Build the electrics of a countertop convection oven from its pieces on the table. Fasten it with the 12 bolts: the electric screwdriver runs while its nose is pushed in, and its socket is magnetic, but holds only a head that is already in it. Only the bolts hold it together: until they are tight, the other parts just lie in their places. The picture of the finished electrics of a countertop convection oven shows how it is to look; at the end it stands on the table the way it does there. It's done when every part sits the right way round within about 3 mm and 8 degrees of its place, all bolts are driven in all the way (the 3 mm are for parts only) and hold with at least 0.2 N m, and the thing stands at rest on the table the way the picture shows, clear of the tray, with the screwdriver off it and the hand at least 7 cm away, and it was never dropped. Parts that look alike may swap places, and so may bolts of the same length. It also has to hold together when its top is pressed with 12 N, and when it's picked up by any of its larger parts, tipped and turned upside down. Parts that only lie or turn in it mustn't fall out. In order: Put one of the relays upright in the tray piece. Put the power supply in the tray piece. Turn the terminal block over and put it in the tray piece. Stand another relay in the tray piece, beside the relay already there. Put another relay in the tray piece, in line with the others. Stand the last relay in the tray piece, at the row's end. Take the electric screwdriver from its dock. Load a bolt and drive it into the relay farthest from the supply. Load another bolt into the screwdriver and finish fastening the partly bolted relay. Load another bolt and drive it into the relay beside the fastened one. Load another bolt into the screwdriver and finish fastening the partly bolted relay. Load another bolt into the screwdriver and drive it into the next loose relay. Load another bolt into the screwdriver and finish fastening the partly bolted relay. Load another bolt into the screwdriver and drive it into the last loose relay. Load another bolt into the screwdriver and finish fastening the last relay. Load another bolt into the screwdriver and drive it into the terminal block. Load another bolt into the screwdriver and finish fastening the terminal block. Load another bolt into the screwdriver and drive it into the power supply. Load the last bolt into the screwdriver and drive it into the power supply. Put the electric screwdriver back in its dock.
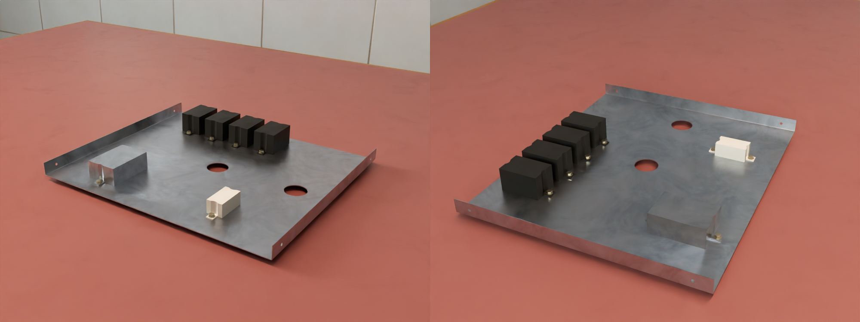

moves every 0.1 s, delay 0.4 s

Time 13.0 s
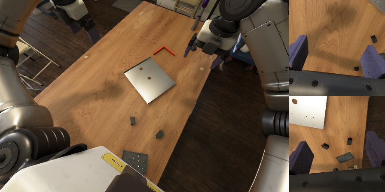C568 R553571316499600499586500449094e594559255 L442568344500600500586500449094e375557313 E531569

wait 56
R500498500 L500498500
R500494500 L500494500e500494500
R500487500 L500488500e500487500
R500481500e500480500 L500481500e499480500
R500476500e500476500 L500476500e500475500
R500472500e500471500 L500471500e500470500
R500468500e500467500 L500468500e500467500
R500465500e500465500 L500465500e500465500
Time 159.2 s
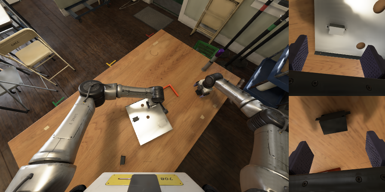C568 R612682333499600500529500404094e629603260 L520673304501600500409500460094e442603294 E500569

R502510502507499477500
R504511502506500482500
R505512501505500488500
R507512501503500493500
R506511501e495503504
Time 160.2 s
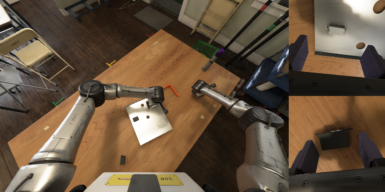C568 R616691334544589514531500405072e623607264 L520673304500600500409500460094e442603294 E500569

R500500500500500500460
R500500500500500500460
R500500500500500500460
R500500500500500500490
R500500500500500500490
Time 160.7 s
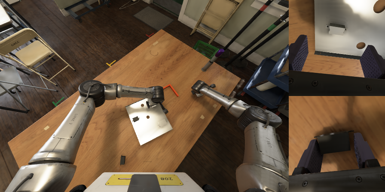C568 R616692334543589515531500405048e623608264 L520673304501600500409500460094e442603294 E500569

R500500500500500500490
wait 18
R500499500
R500496500
R500492500501500501500
R500489501503502504500
R501489501506504508500
R500492501510507514500
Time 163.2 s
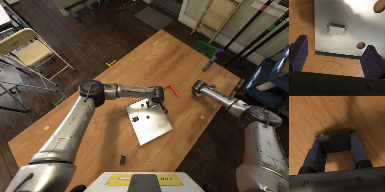C568 R616692334544589515531500405044e623608264 L520673304500600500409500460094e442603294 E500569

R500495500513509519500
R500497500515511522500
R500498500515512524500
R500499500514512526500e515496479
R500499500512512527500
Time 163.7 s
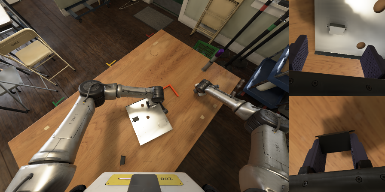C568 R616687335528593523520518404044e630605257 L520673304501600500409500460094e442603294 E500569

R500498500510512528500
R500498500509512529500
R500498501507511529500
R501498501505510529500
R501498501504510530500e496522483
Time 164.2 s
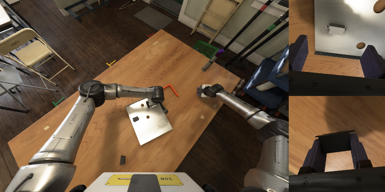C568 R616686335493590542484541410044e637604247 L520673304501600500409500460094e442603294 E500569

R501499500503509530500
R502499499501508531500
R502498501500506530500
R502499501500505528500
R501502501499504524500
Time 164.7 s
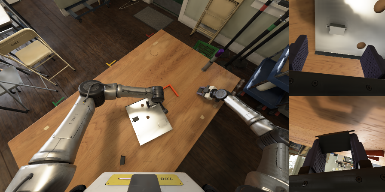C568 R616685335458573555448530420044e636611239 L520673304501600500409500460094e442603294 E500569

R500506500499502517500
R500508501499501510500
R500509502
R500509501
R500507500500500500500
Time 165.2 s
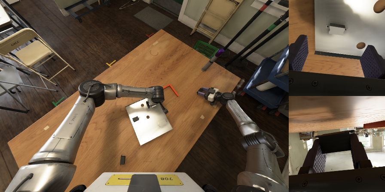C568 R617685335435548559434502425044e628623240 L520673304500600500409500460094e442603294 E500569

R500505500
hold
hold
hold
hold
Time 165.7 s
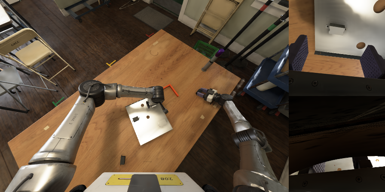C568 R617689336433546559433499425044e624625243 L520673304500600500409500460094e442603294 E500569

hold
hold
hold
R500500500500500500517
hold
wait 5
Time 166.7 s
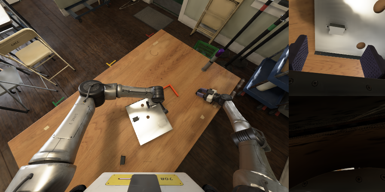C568 R617689336434546559433499425049e624625243 L520673304501600500409500460094e442603294 E500569

R500500500498500498500
R500500500496500496500
R500500500492500491500
R499500500487500486500
R499500500483500481500
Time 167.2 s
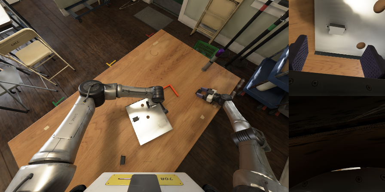C568 R617689336434547558433499425061e624625243 L520673304500600500409500460094e442603294 E500569

R500501500481500478500
R500502500480500477500
R501503500479500477500
R502503499479500476500
R502503500479500476500
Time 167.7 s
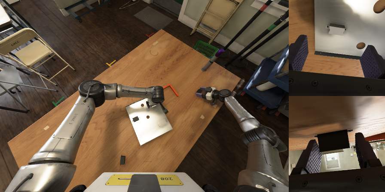C568 R617690336454579540434499425061e631615245 L520673304501600500409500460094e442603294 E500569

R501503500481500479500e484490531
R501504500484500483500
R501503499489500488500
R500503499494500493460
R500502499497500497460
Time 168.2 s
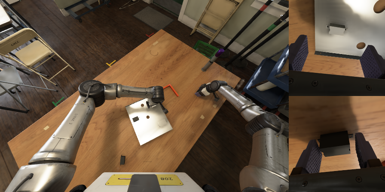C568 R617692335487599511434499425061e628606259 L520673304500600500409500460094e442603294 E500569

R499501500499500499460
hold
hold
R500500500500500500460
R500500500500500500490
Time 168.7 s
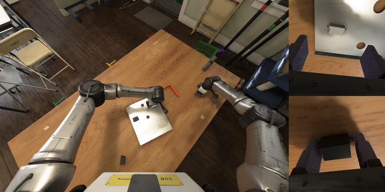C568 R617693335499600500434499425058e623605265 L520673304500600500409500460094e442603294 E500569

R500500500500500500490
R500500500500500500490
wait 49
R500498500 L499500500
R501494500 L496500500
R498488498500499500500 L492500500
R493483496500496500500 L487501500
R484482493500490500500 L482501500
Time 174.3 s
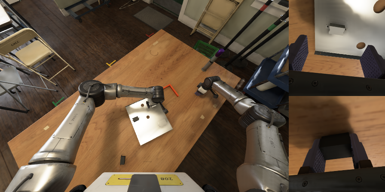C568 R617693335499600500434499425044e624605265 L520673304501600500409500460094e442603294 E500569

R475484488500485501500 L478501501
R466489484500479501500 L474500501
R460493480499474500500 L470500501
R456495477499472500500e504495498 L467500500
R454495476500471500500 L467499500
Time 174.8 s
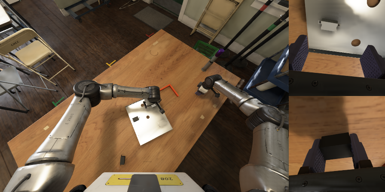C568 R612685332499600500444500417044e629601262 L512673304501600500409501460094e434603294 E500569

R454496475500471501500 L468499499
R454498474499471501500 L470499499
R454499475499471500500 L469500499
R454499477500471500500e491502509 L468500500
R454498478500472500500 L467500501
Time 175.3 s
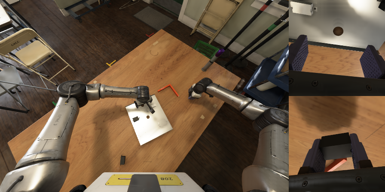C568 R590681320499600500490500400044e631599260 L496673304501600500409501460094e419601292 E500569

R454497478500472500500 L468500501
R454497477499471500500 L468500501
R454496476499471500500 L468499500e474491491
R455496475500471500500e481505518 L469499500
R456495477500471501500 L472500500
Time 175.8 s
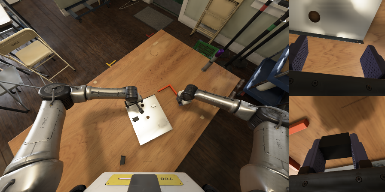C568 R564681307500600499546500411044e626602264 L478673304501600500409501460094e404599287 E500569

R456496477500472500500 L477501500
R455498477500472500500 L481502500
R455499476499471500500e468507520 L486501499
R455500476499471500500 L491501499
R455499476500471500500 L496500500
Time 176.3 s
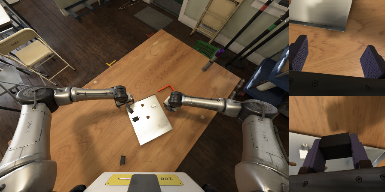C568 R543679296500600499582500442044e616605273 L465673304501600500409501460094e392594282 E500569

R454498476500472500500e459506520 L498501500
R453496476500472500500
R452496477500471500500
R453498477500473501500 L500499500
R457501478499476500500e453504511
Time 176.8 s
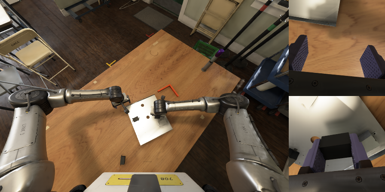C568 R519679283500600499600499491044e597609283 L460673304501600500409500460094e389594280 E500569

R463504480499481500500
R470507484500487500500
R479509489500494501500
R487508493
R494505497
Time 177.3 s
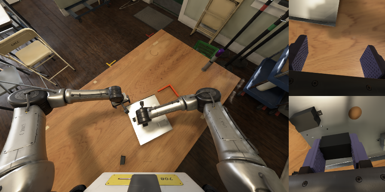C568 R496678271501600498593500536044e572612290 L460673304500600500409500460094e389594280 E500569

R498502499500500500500
hold
R500500500
hold
hold
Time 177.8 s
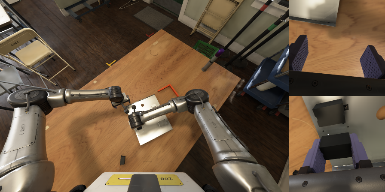C568 R489681268500600498591500541044e566615288 L460673304500600500409500460094e389594280 E500569

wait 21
R500502500
R499507500
R498513500
R498517500
R499517501e496505497
R499513501
R499508501
